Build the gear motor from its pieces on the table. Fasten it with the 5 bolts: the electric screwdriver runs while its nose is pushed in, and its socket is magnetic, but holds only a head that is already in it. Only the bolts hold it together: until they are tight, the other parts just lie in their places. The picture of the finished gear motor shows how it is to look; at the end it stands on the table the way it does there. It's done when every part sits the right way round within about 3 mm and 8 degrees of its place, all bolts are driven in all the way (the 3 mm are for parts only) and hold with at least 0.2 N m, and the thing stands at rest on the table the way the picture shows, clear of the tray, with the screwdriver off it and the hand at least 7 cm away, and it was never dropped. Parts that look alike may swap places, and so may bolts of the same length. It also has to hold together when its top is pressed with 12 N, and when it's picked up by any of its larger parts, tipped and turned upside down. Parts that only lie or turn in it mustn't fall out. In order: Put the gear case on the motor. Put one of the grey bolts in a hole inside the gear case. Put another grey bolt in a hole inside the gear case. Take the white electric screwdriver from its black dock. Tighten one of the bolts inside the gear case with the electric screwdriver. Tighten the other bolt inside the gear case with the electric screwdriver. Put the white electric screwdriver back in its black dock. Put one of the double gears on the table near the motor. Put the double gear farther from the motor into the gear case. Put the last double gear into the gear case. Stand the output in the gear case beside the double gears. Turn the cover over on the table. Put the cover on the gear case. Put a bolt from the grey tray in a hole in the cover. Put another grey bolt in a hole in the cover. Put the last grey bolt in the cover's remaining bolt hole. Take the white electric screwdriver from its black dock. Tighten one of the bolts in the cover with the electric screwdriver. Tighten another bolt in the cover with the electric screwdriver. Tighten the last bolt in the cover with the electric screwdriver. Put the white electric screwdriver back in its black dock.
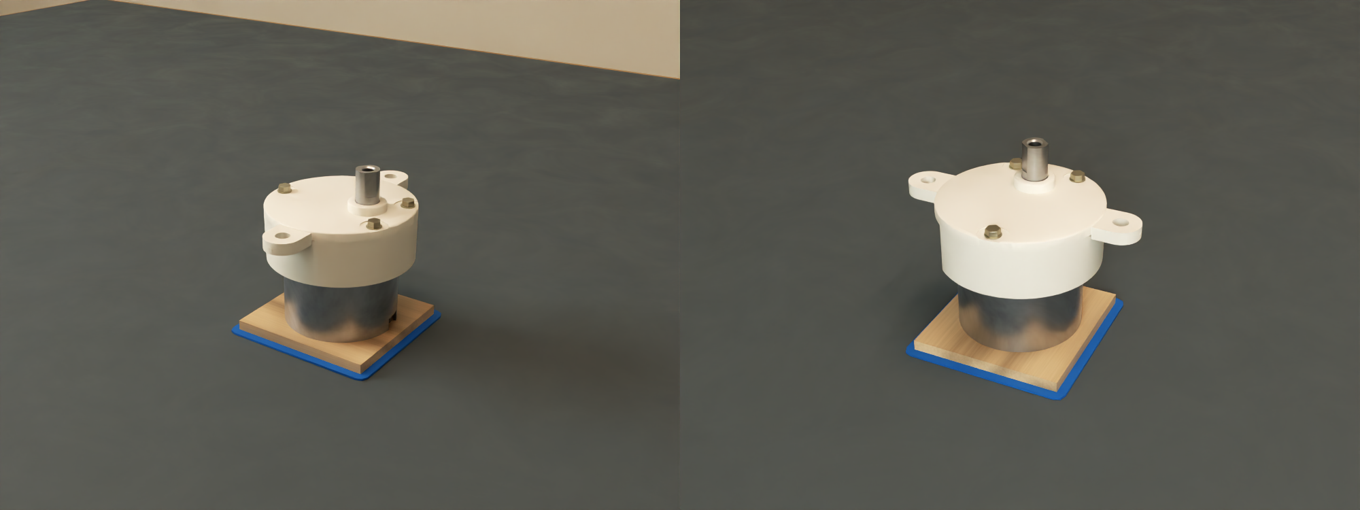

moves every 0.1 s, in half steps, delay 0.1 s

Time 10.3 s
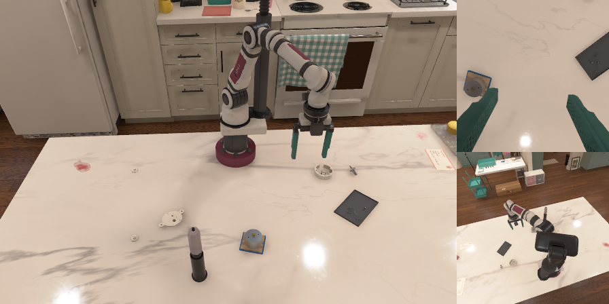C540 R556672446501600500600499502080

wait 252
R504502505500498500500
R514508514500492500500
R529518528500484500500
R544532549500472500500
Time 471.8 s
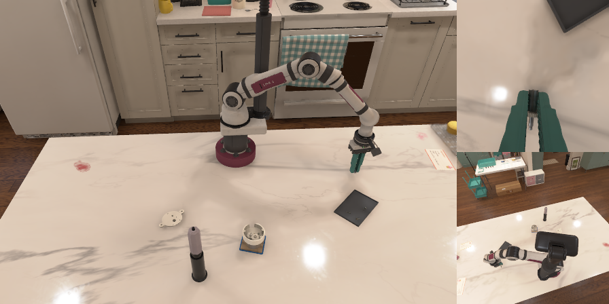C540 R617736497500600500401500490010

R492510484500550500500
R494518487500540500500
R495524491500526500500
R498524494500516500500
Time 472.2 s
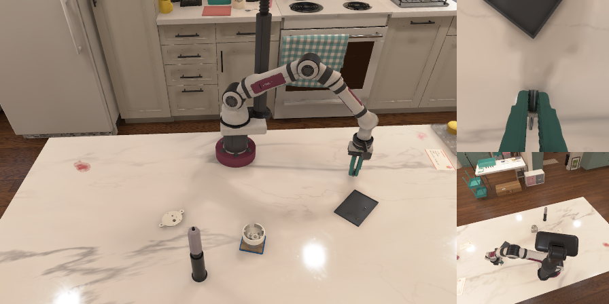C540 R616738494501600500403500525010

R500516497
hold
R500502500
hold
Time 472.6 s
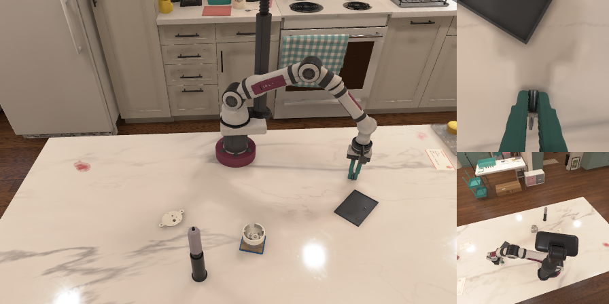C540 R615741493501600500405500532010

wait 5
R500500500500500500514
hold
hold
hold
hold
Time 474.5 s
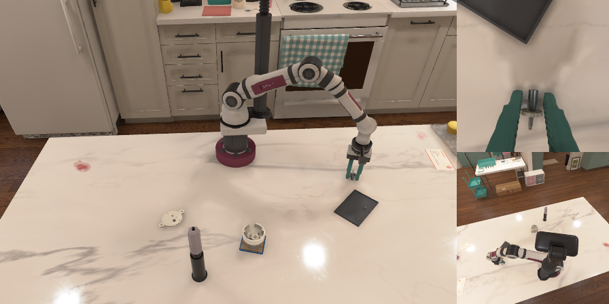C540 R615742493501600500405500532024

R497460503507500499504
R497452500519500495500
R496456495529500491500
R495468488541500487500
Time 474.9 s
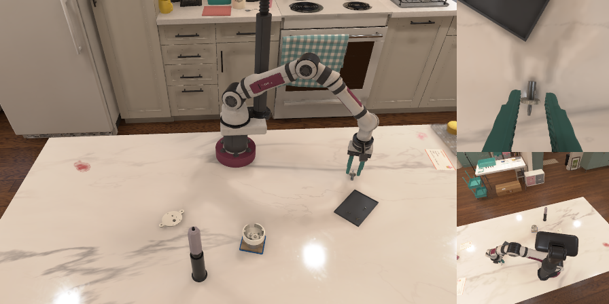C540 R615734493503600509405500532028

R496478485548500483500
R498488488538500486500
R501494494518500493500
R500500500504500499503
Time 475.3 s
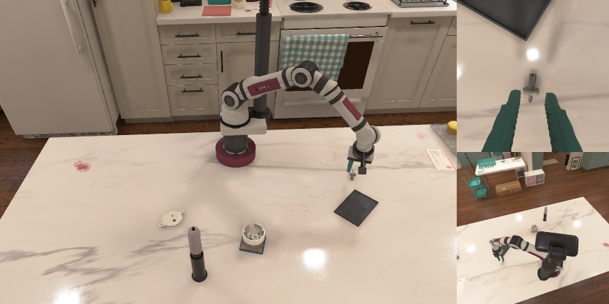C540 R614730490512593535405500532028

hold
hold
R500500500500500500495
hold
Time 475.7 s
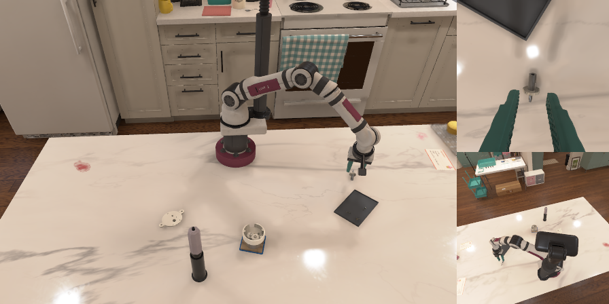C540 R614730490512593536405500532031

hold
hold
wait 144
R500504503506500498500
R501508504513500494503
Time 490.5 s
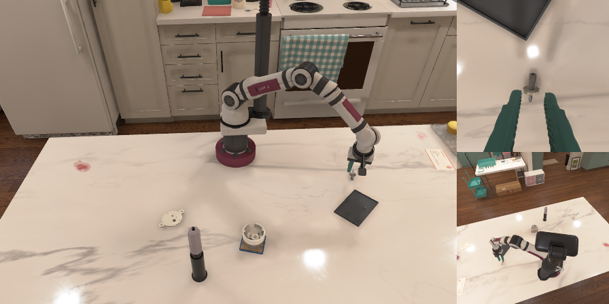C540 R614730490512593536405500532026

R504516507524500491500
R505524509532500489500
R506530508532500489495
R504532507528500490500
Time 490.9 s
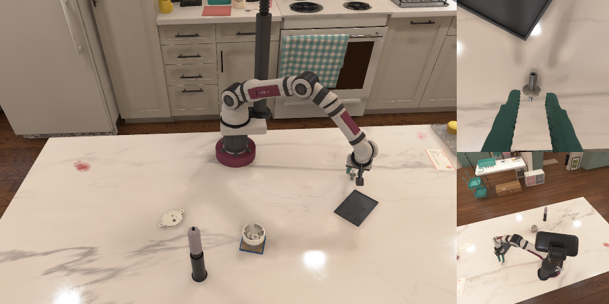C540 R615734492517584552405500532029

R501530507518500493500
R499528506510500497500
R504522505
R504514505
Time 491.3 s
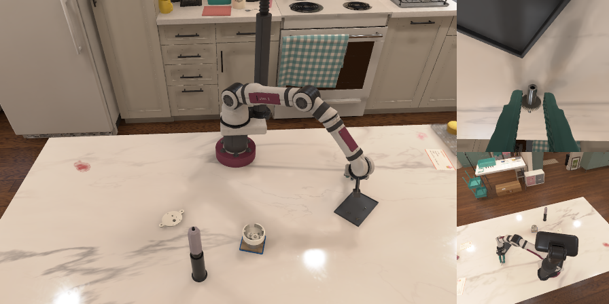C540 R615740493520576561405500531024

R502508506
hold
R500504503
R500504503500500500476
hold
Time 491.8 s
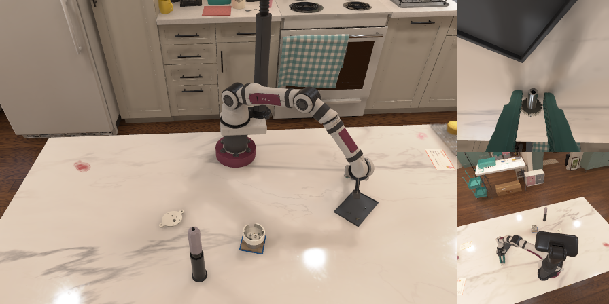C540 R616741494520577561405500531024

hold
hold
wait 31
R501500502
R501490502
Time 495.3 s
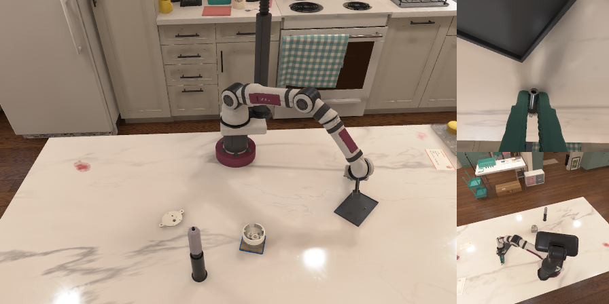C540 R616741494520577561405500531010

R496476495497500503500
R483464483489498509500
R466462471480498519500
R450466461472498529500
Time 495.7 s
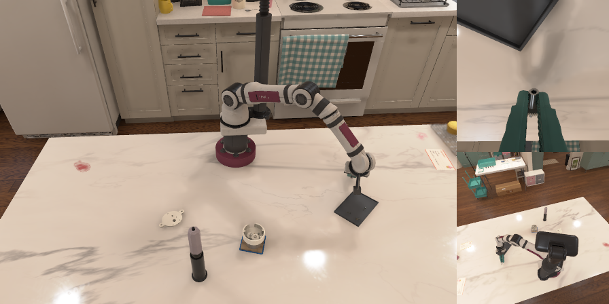C540 R614736492517580557405498531010

R439470452464498535500
R433474444458496540500
R430476438454496541500
R430476438452498540500
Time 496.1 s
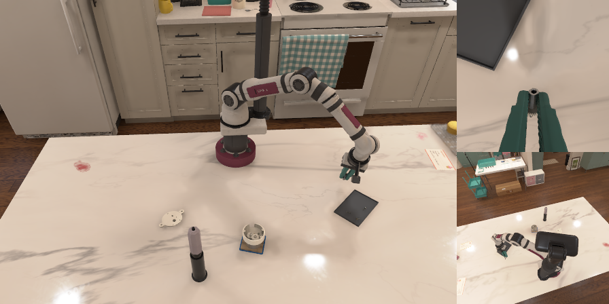C540 R601730482496594535407484532010

R430474438451500538500
R430476441450500539500
R430476438448498538500
R431474436446496535500
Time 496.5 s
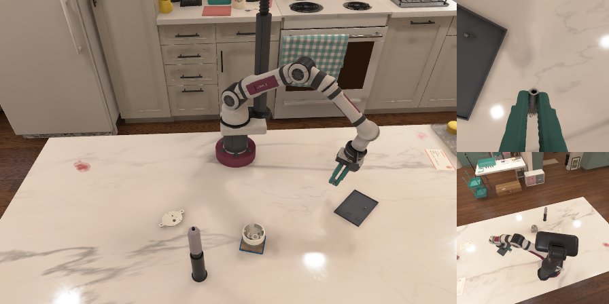C540 R587725470472596503412473540010

R431474436446494532500
R431476436446492532500
R428478435446490532500
R428480435445486531500
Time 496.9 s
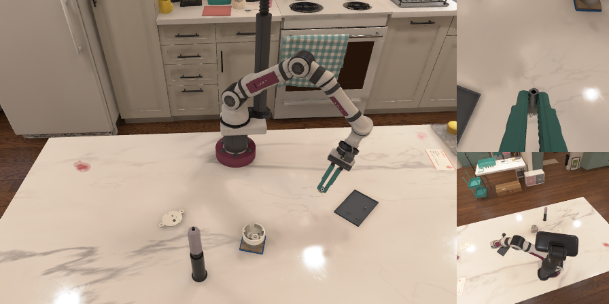C540 R573721457453582468417471547010

R426478434446482526500
R428476430448478522500
R427476428453476518500
R427478428456476513500
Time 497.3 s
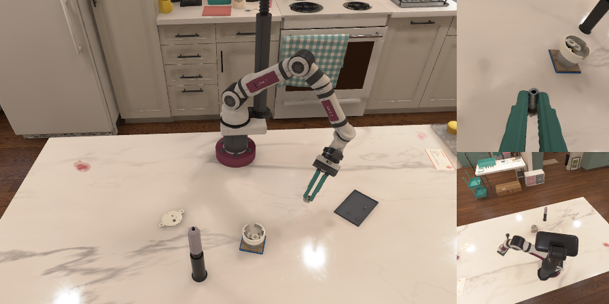C540 R558717443448557437415474546010

R427482428463476505500
R426490427468476496500
R424496428473478489500
R426500434479482484500
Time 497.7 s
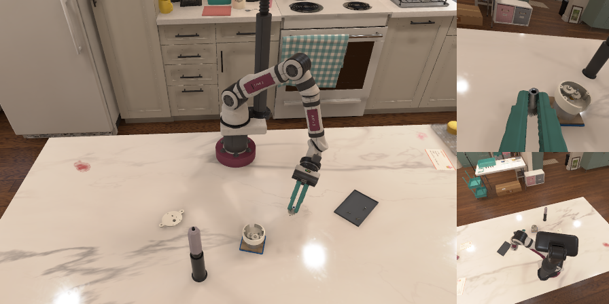C540 R543714428459539417409483537010

R438502448485486482500
R456504463490492485500
R475504479495496491500
hold
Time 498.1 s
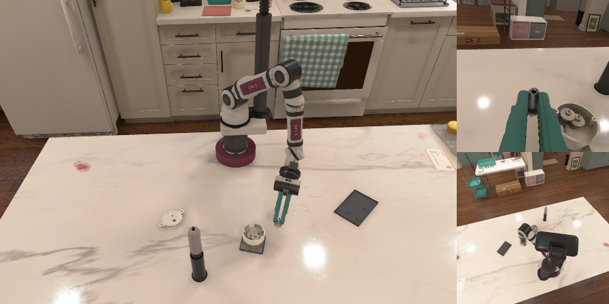C540 R532715418470534411405496531010

hold
R500500500499500498500
hold
hold
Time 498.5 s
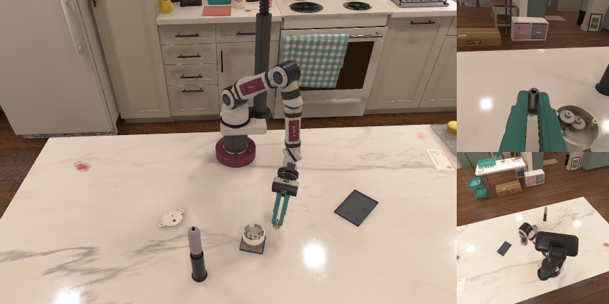C540 R531715417471534411405498530010

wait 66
R496500501
R487502500
R471504503500498500500
R454506504
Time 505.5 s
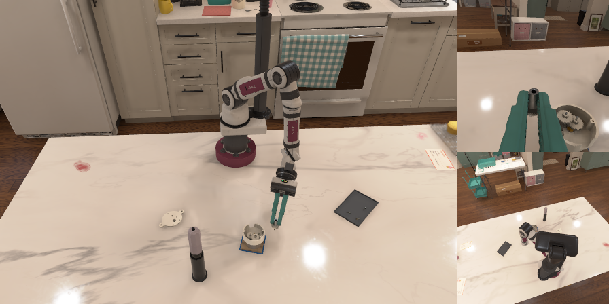C540 R529715418471534410405498530010

R450510505
R454516507
R465520505
R474522503
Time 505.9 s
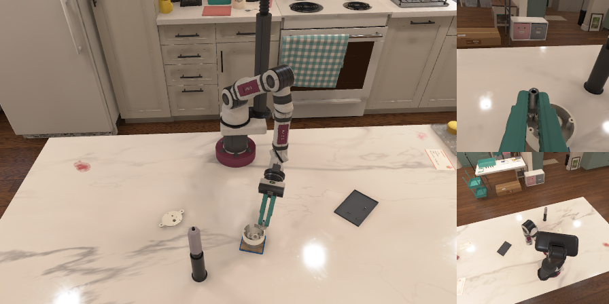C540 R520717419472534410404498529010

R486522502
R495524504
R501520502
R503514500500498500500
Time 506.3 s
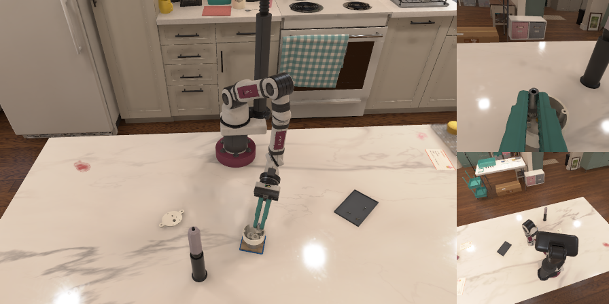C540 R517722419472534410404498529010

R500508500
hold
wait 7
R502500499
hold
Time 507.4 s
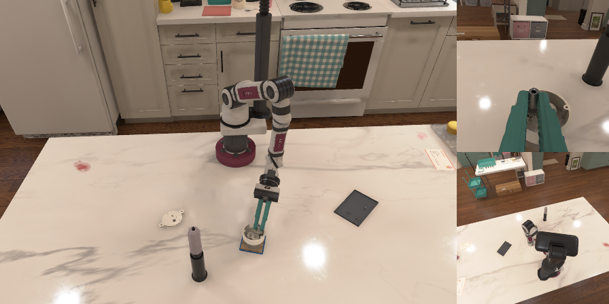C540 R517724419472534410404498529010

hold
R500502500
R500504500
R502506499
R502506499
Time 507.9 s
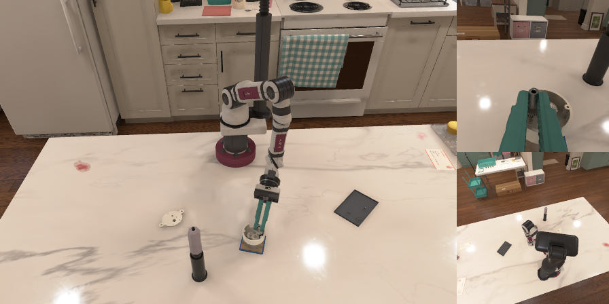C540 R518724419472534410404498529010

hold
hold
hold
hold
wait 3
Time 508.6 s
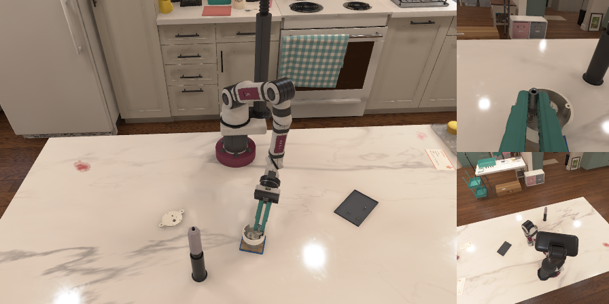C540 R518725419472533410404498529010

hold
R501500502
R501496502
R501492502
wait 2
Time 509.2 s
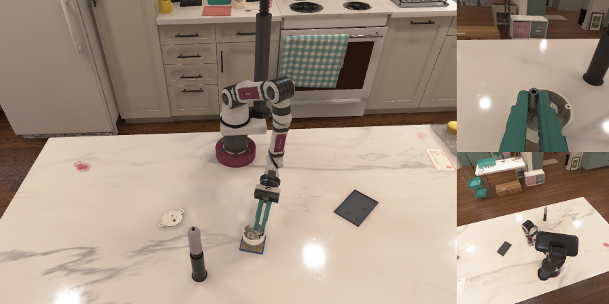C540 R518724419473534410404498529010

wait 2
R498504501
R498506501
R500506500
R502506499
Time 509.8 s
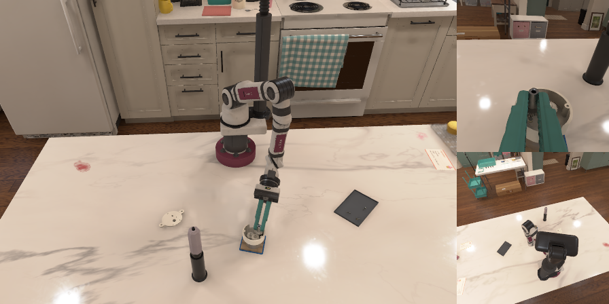C540 R518724419472534410404498529010

hold
hold
R501502502
hold
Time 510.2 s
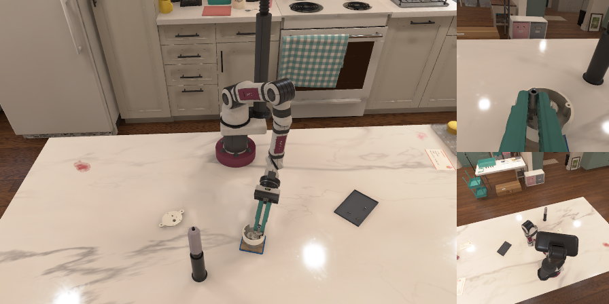C540 R518725419472533410404498529010

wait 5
R498500501504500499500
R498500501506500498500
R498500501505500496500
R497500500503500497500
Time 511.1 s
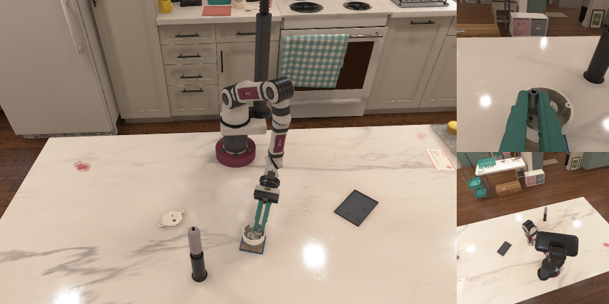C540 R517725419473536411404499529010

R497500500503500497500
hold
hold
R500500500
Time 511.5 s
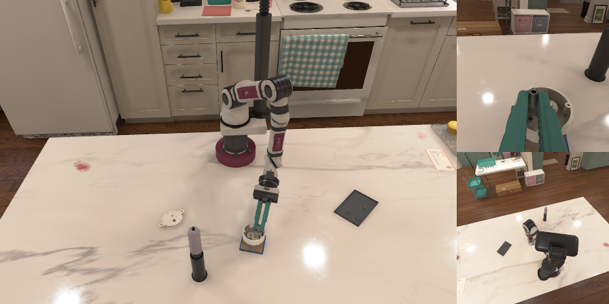C540 R517725419474537411404500528010

hold
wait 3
R500500500500500500514
R500500500500500500512
hold
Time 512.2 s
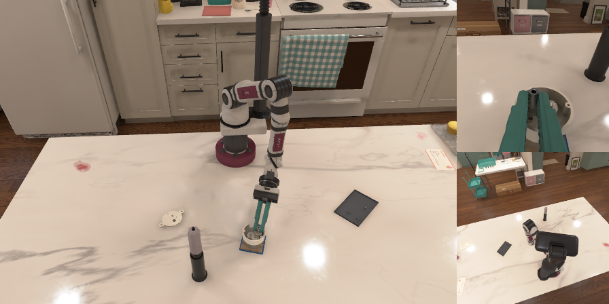C540 R517725419473537411404500529010

hold
hold
R501490507
R503474516
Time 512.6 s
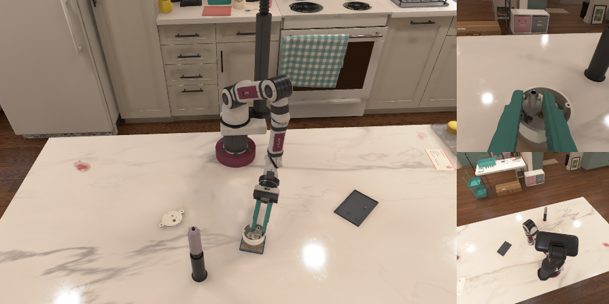C540 R517725419473537411404500529022

R505458522
R508450522
R506462516
R502482506
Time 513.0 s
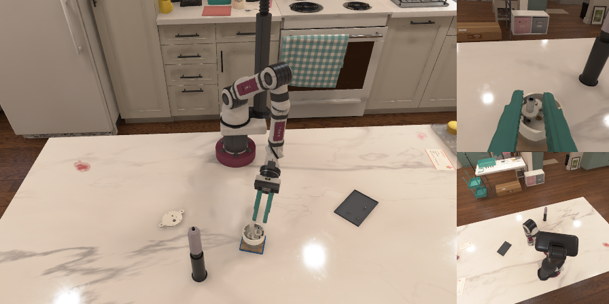C540 R519716423474538411404500528022

hold
hold
hold
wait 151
R500500500502502499500
